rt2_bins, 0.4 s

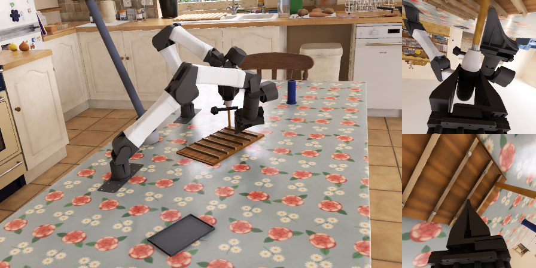R 355 75 792, -22 40 -89, -42 79 46, 0. L 309 138 908, 22 -96 -19, 97 23 0, 36. Camera 767 -1321 1389, -34 86 -38, 94 34 -7

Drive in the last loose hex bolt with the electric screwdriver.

0 128 128 128 128 128 128 255 128 128 129 128 129 129 166
